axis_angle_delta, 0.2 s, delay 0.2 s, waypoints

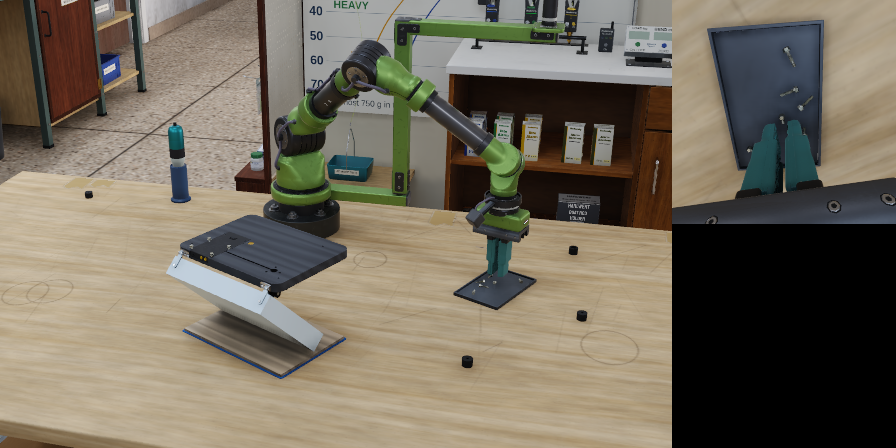R 174 449 34, 0 0 -100, -31 -95 0, 10. Camera 1824 575 840, -88 -24 -40, -26 97 -1

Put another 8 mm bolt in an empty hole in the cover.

position: 1.1 -0.3 -1.6
